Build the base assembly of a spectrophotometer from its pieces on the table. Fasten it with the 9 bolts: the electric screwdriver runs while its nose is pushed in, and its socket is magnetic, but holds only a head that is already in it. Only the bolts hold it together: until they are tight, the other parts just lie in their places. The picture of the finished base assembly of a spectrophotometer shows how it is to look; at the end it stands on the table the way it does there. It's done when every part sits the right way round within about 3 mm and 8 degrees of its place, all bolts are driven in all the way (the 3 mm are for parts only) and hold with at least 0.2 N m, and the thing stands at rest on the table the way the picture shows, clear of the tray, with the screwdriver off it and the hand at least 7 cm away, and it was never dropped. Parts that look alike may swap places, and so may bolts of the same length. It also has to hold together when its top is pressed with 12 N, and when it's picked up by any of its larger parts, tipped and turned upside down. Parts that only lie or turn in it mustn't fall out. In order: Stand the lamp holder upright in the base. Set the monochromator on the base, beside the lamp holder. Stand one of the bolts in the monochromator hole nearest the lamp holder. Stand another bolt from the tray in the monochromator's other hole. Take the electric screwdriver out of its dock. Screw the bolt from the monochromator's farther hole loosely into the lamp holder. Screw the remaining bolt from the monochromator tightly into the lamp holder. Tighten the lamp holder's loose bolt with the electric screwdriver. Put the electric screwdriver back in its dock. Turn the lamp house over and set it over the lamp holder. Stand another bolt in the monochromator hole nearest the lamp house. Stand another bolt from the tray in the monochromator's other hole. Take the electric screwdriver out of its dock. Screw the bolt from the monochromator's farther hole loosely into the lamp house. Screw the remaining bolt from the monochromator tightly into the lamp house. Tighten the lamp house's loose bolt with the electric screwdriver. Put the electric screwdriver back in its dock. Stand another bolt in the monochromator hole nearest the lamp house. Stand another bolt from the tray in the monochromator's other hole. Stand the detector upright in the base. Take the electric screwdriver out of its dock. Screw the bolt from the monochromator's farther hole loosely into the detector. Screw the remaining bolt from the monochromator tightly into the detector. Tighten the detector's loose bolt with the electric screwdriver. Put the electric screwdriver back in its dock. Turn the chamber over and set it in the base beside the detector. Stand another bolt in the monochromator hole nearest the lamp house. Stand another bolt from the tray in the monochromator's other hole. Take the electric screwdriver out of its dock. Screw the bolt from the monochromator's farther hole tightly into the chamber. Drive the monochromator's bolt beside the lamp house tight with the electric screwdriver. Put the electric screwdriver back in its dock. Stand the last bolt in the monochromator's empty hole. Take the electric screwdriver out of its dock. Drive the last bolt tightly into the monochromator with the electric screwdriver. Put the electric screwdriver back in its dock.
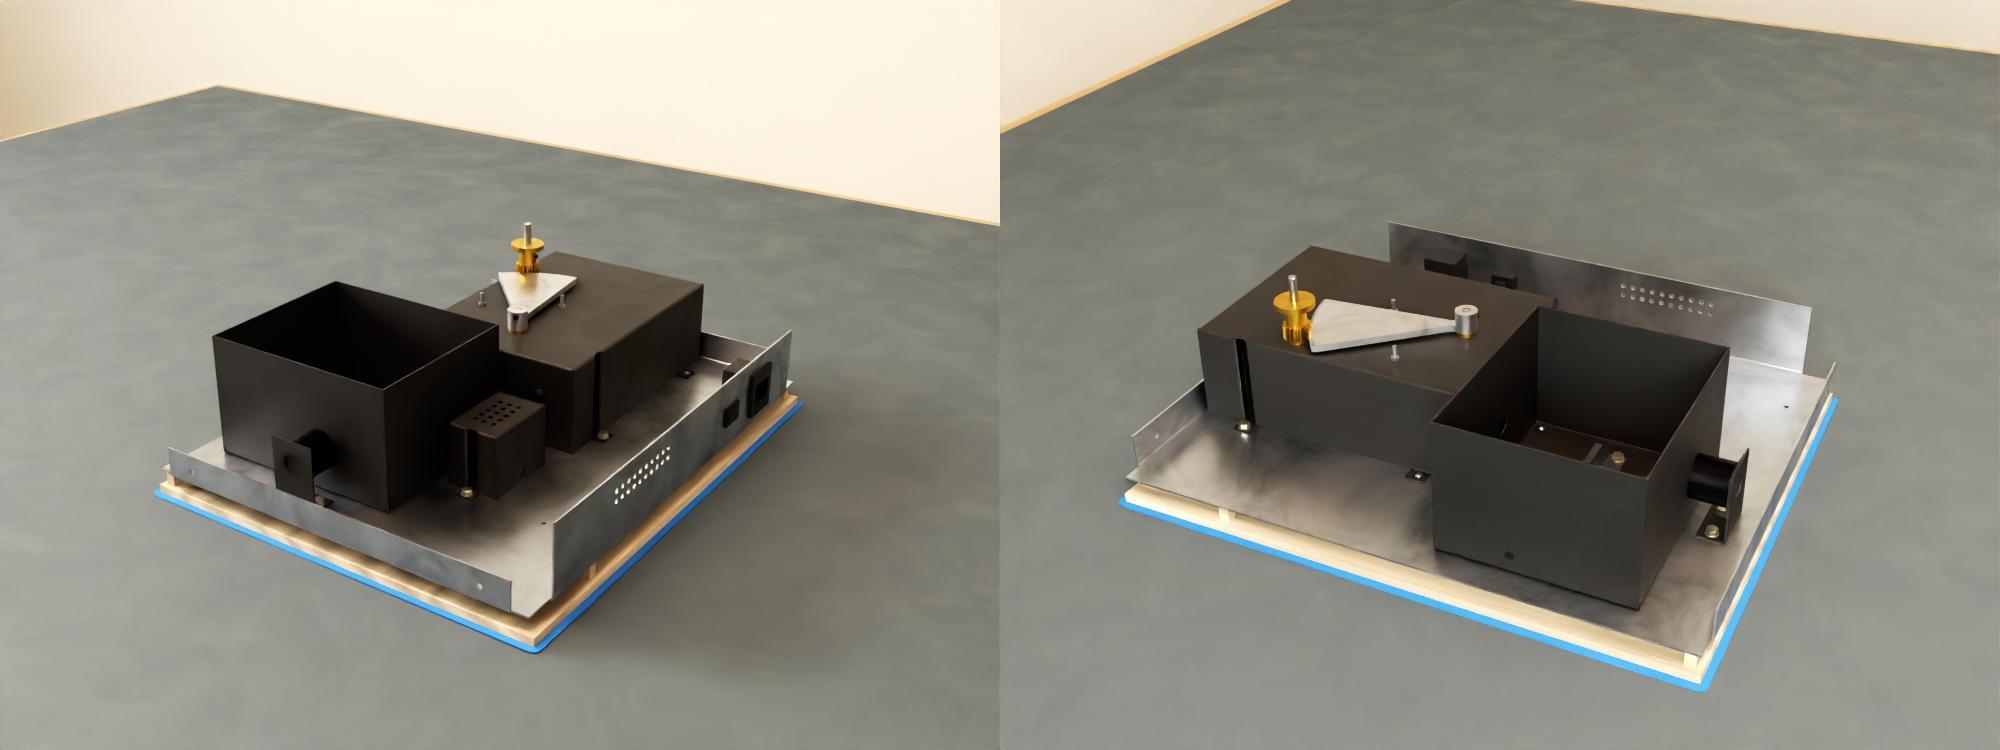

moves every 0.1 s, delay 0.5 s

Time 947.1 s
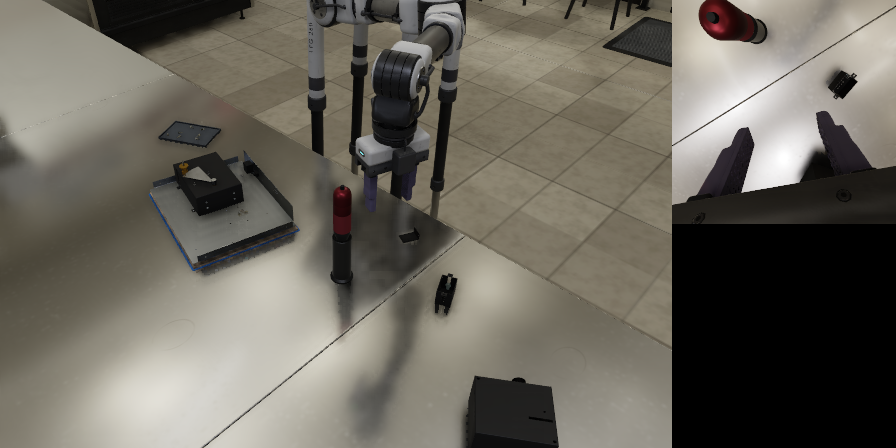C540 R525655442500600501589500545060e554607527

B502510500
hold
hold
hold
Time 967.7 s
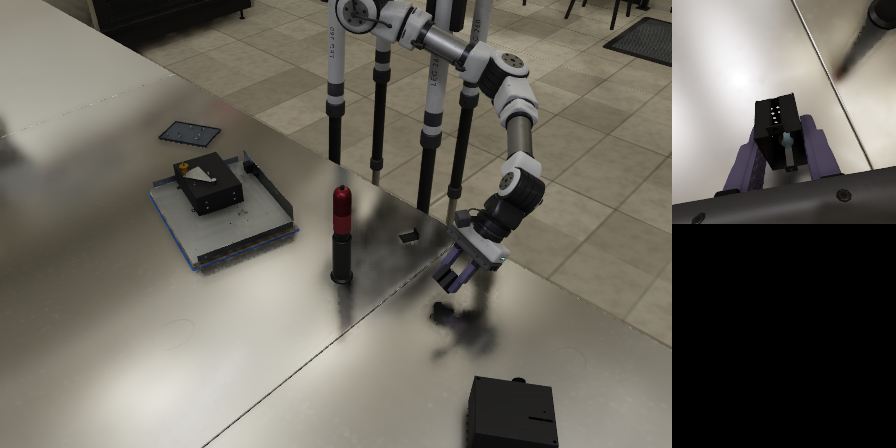C540 R554708447445580477446487583031e594650550

R499503500499501500500
hold
R500500500500500500500
hold
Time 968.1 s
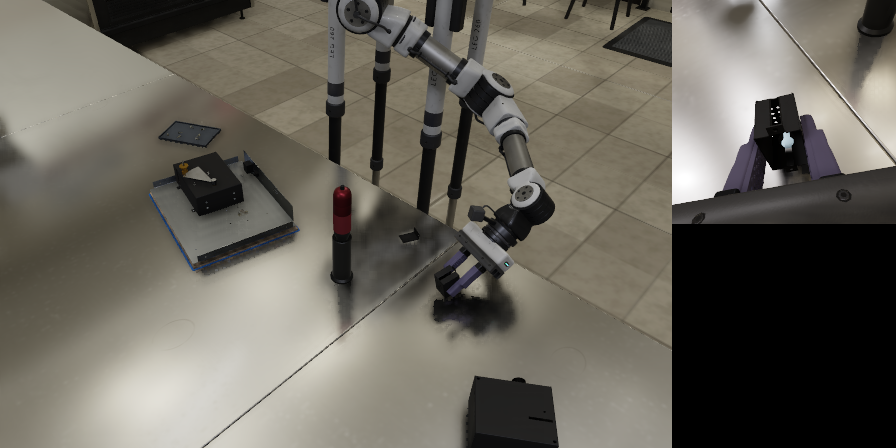C540 R554710446429561464453498589031e590664557

hold
hold
hold
hold
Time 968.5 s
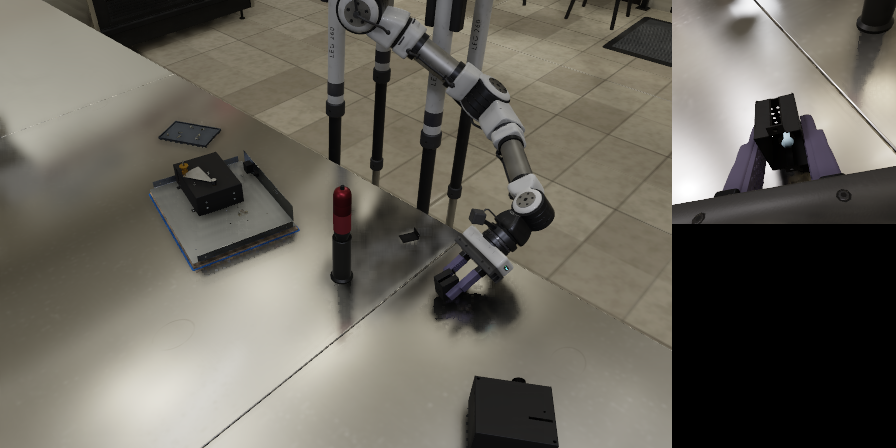C540 R554712446427558463455500589031e589666557

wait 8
R500501500
R500504500
R500506500e499508500
R500507500
R500507500e501509501
R500500500e500500500
hold
hold
hold
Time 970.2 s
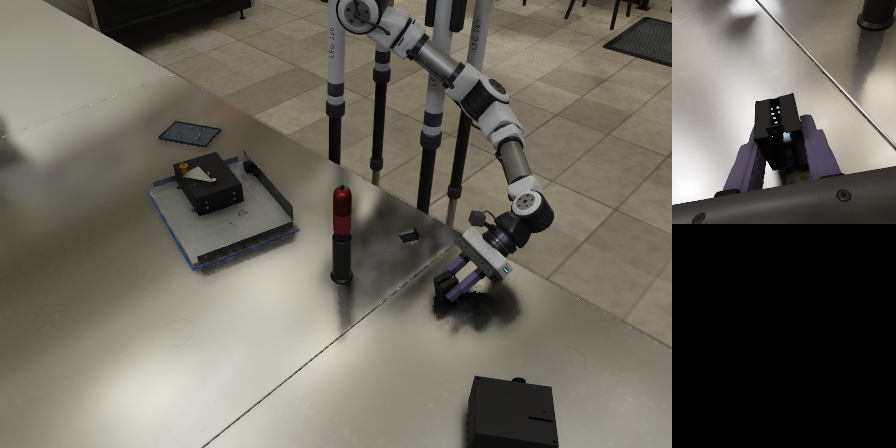C540 R554713446427558463455500589031e588667557

hold
hold
hold
hold
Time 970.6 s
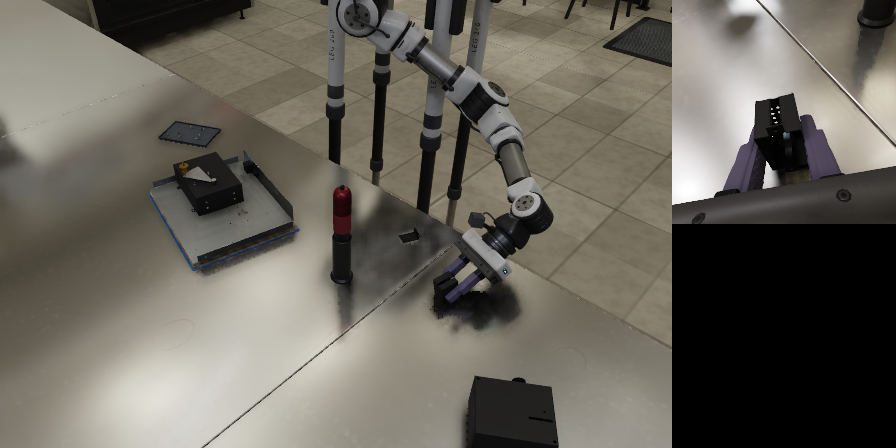C540 R553714446427558463455500589031e588668557

hold
hold
hold
hold
hold
hold
R500500500500500500515
R500500500500500500512
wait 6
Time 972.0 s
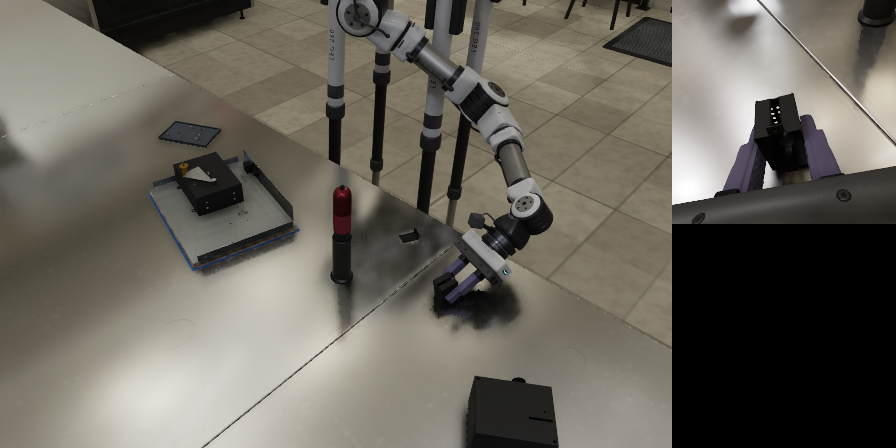C540 R553714446427558463455500589031e588669557

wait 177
R501499501
R502498501
R506495503
R512491506
R515486508
R516481508501500499500
R512478506502500495500
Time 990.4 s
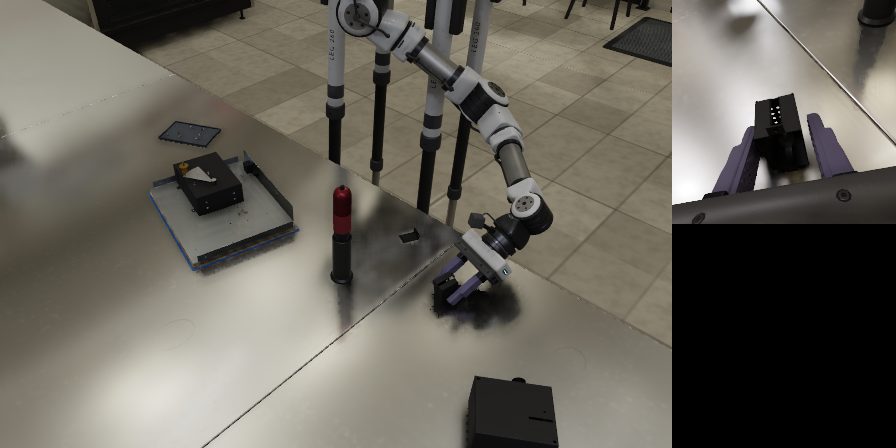C540 R554714446427558463455500589043e588668557

R506477504505500490500
R499480500508500484500
R494484497511500477500
R491489496514500472500
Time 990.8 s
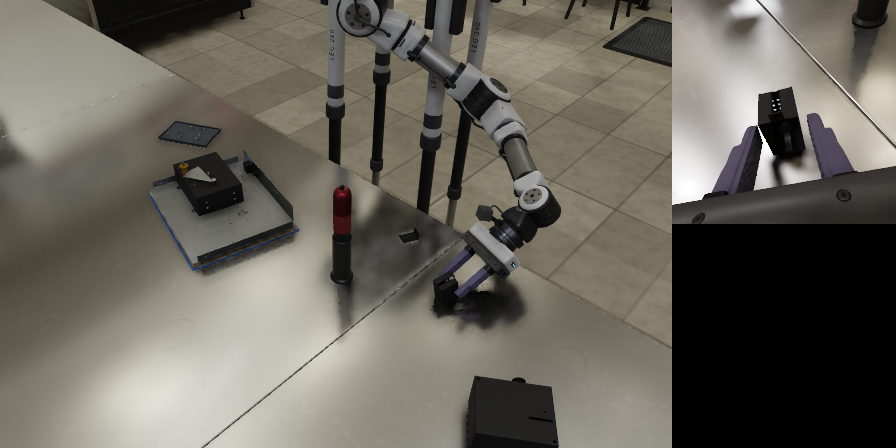C540 R558710449427558463455500589043e590667560

R491492496515500470500
R491496496515501470500
R491499496515501470500
R492500495514500470500
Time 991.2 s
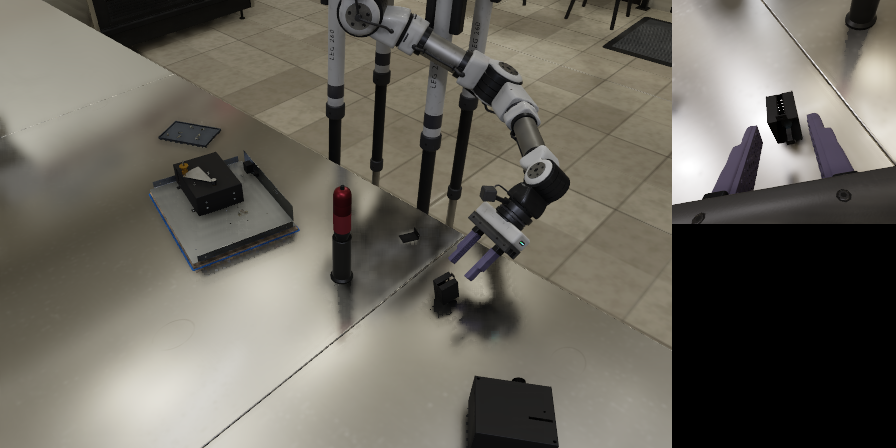C540 R561702451434567466455500589043e596656560

R493501496514500470500
R493502496515500470500
R492504496515500470500
R491506495514500470500
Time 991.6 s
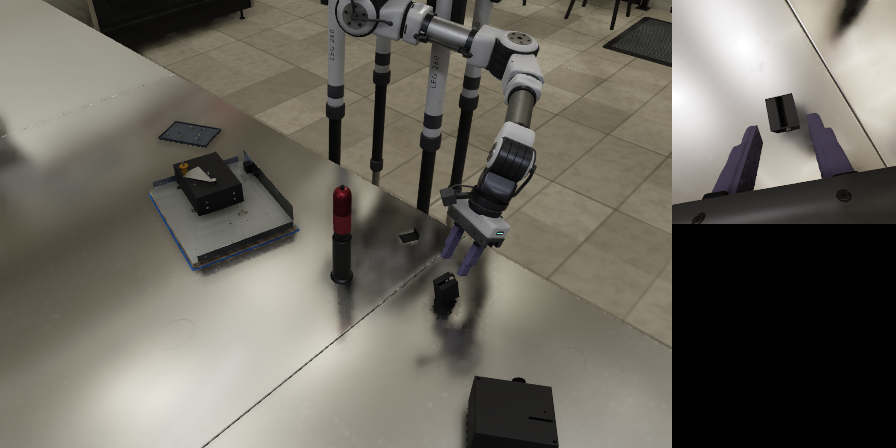C540 R557697449473595487455500589043e595632544

R491508496514500470500
R491511496513500472500
R491514496512500477500
R493514498509500484500
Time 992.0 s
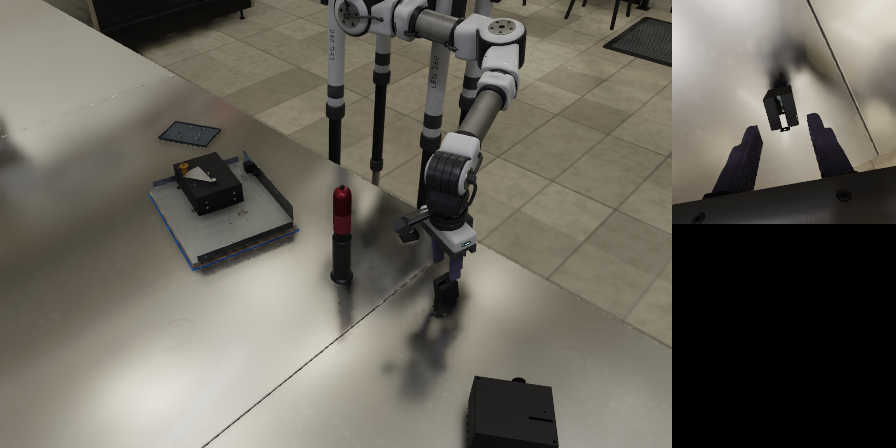C540 R554698447517598509455499589043e580619521

R497511500505501490500
R499507501
R499503501500500499500
hold
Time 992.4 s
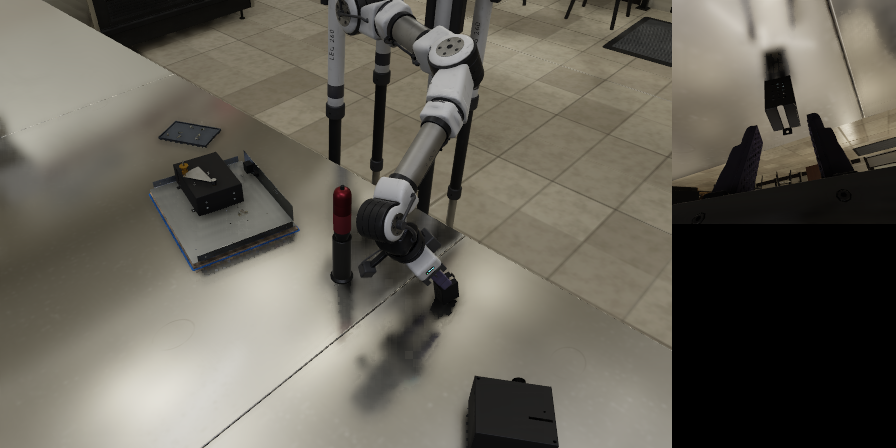C540 R550701445556577528455500589043e554622503

hold
hold
R501500500
hold
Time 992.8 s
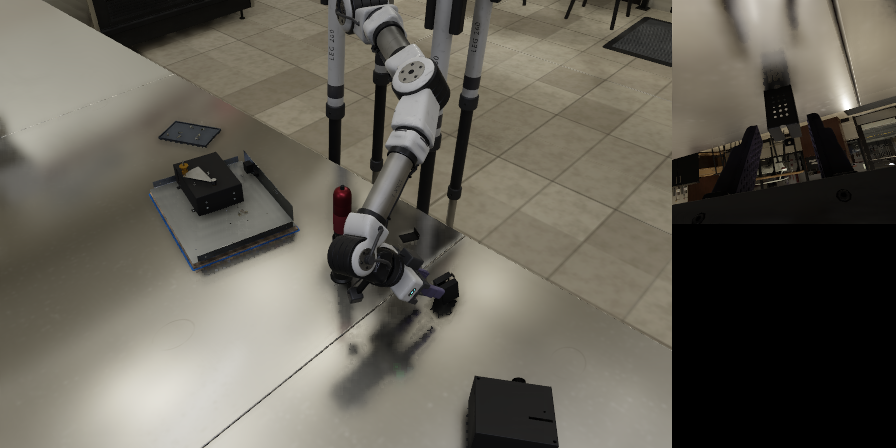C540 R548706444568564535455500589043e541629499

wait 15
R501501500
R503504501
R507507503
R510510505500501501500
R513512506
R514513506500500501500
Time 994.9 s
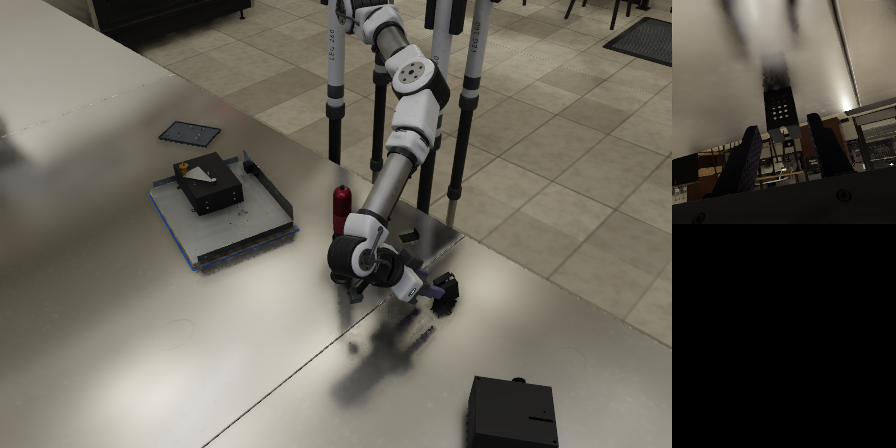C540 R548706444568564535455500589043e541630499

R512512505499500501500
R509509504
R506506502500500501500
R503504501
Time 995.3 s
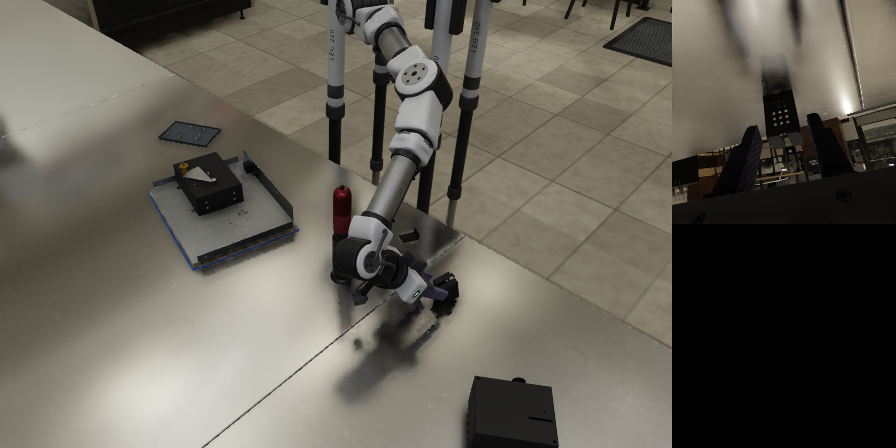C540 R551709445568564534455500589043e543630499

hold
hold
hold
hold
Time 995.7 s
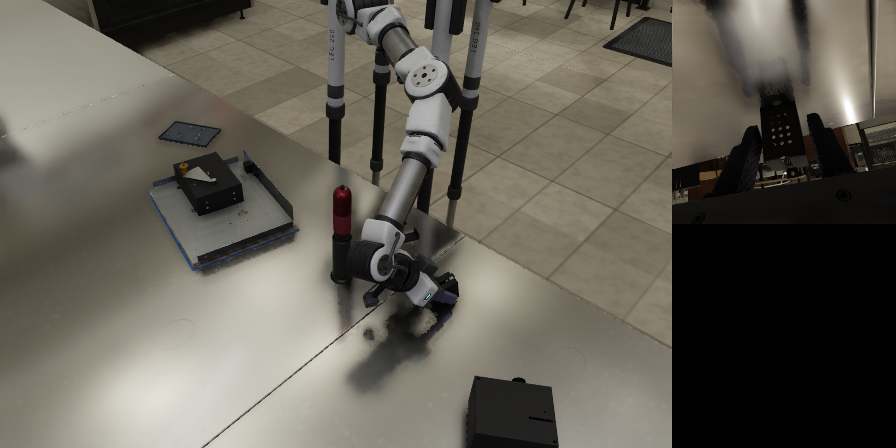C540 R556714448568566534456500590043e548632501

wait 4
R501500500500500500460
R501500500500500500460
R500500500500500500460
R500500500500500500463
hold
R500500500
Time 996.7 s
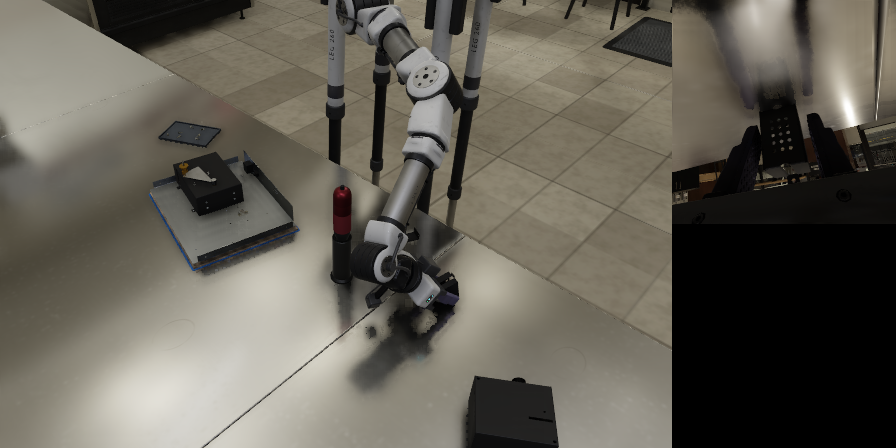C540 R557715448567566534455500590043e548632501

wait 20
R500498500
R500492500
R500487500
R500486500e499487500
R500492500
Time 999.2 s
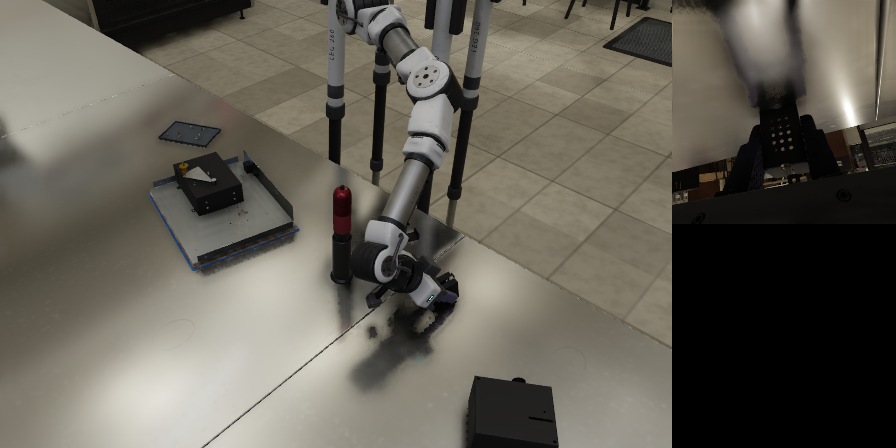C540 R557715448567566534455500590031e548632501

hold
hold
hold
hold
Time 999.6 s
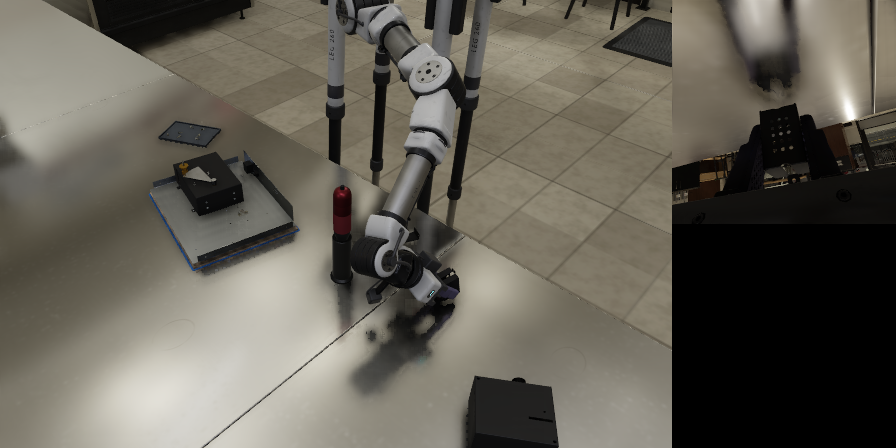C540 R557711448567566534456500590031e549630502

hold
hold
hold
hold
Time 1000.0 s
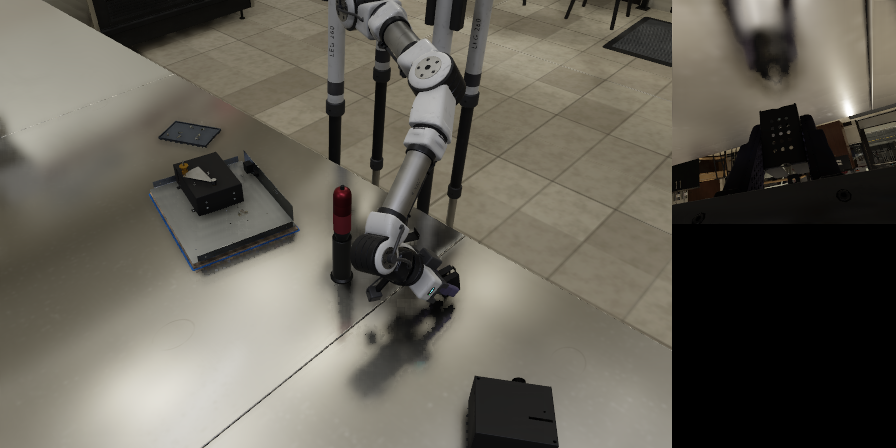C540 R557710448567566534455500590031e549628501

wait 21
R500497500
R500492500
R499485500
R496476501501501502500
R492469504502502505500
R487467508503502508500
R483467511505503510500
R480467513506504512500e511471507
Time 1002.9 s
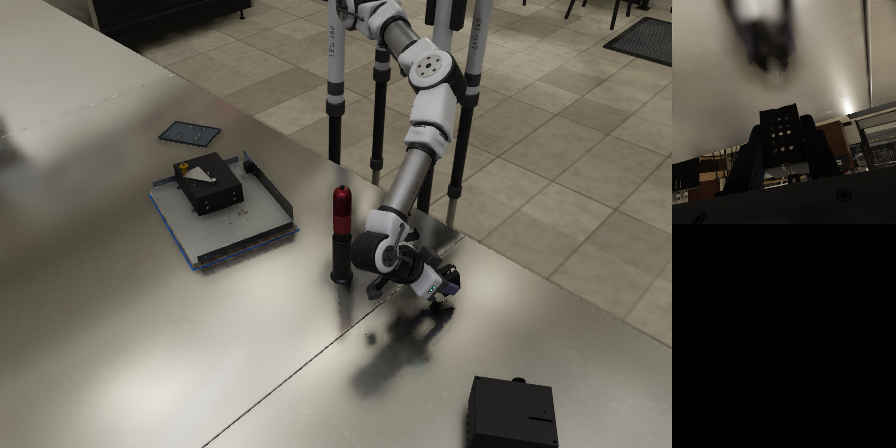C540 R557708448567566534456500590031e549627501

R479467513505504512500e508468508
R480465511504503511500
R480465510504503510500e502468508
R480466511504504510500
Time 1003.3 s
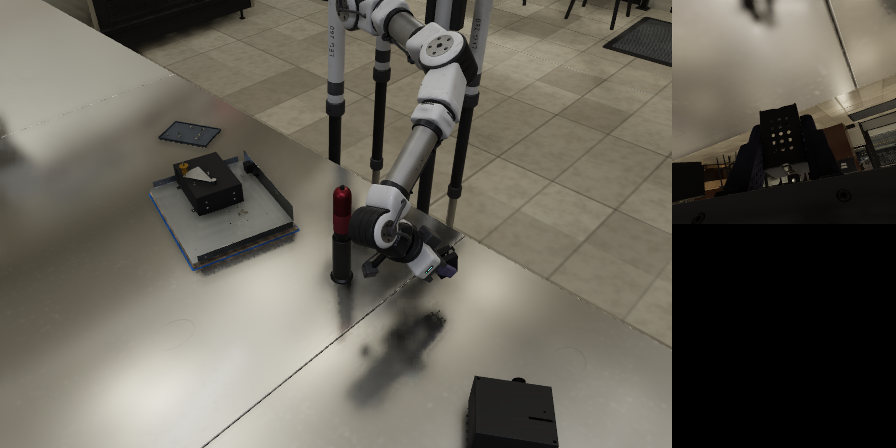C540 R554698449564569533458496591031e554617503

R477469513504505511500e504476509
R474474516505506513500
R471476517505507514500
R469478517505507515500
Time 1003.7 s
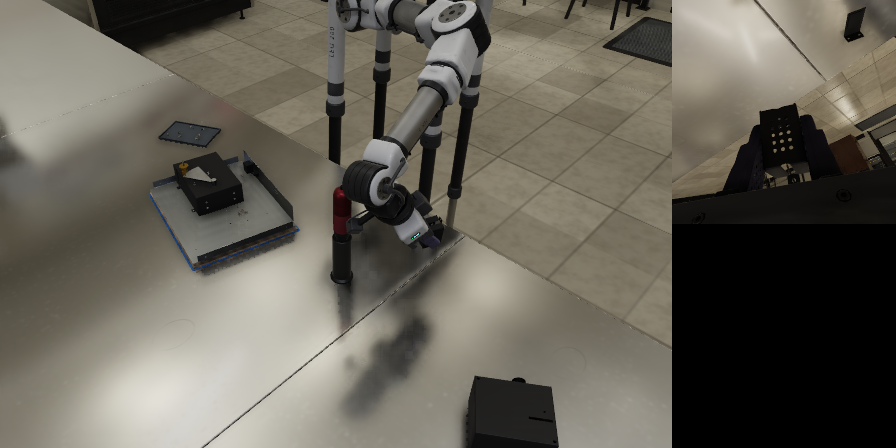C540 R545681455553577535466482592031e558605507

R469479517505508515500
R469479517505508514500
R469481518505508513500
R467487518505509514500
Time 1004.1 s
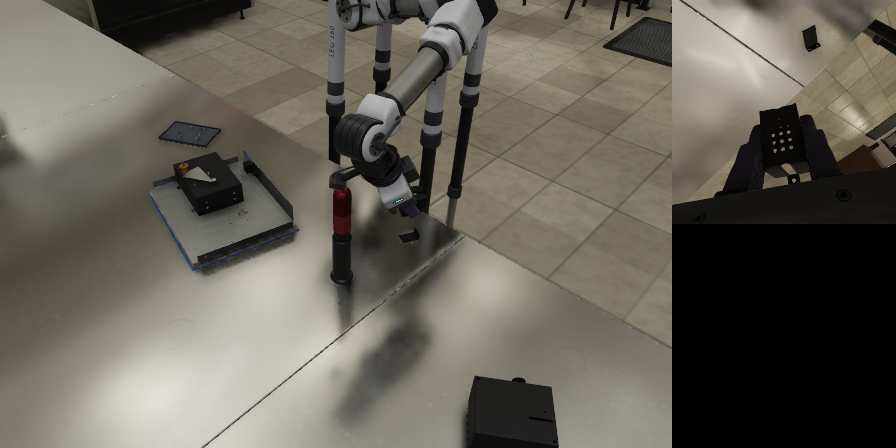C540 R536669460544583535476473593031e560593511

R466496519504510514500
R467506519504510513500
R467514519504509513500
R468520518504509512500
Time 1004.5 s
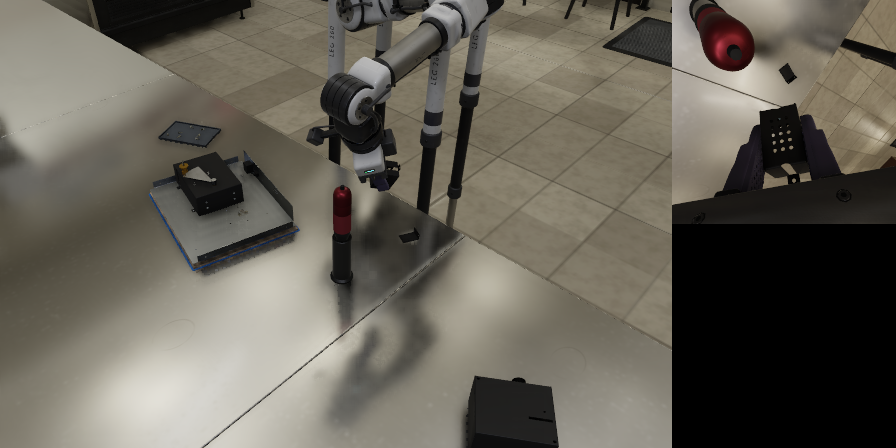C540 R523659467529588536494464593031e563590514

R470523518504509512500
R471525518504508512500e498521493
R472525517504508512500
R472525517504508511500
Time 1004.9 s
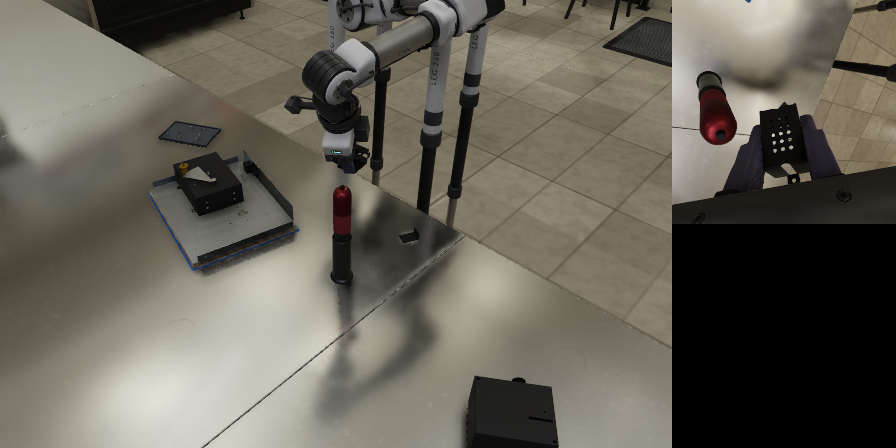C540 R506656476515591539518459589031e564593514

R472525517504508512500
R471525517504508513500
R472524517504507513500
R473524518504507513500
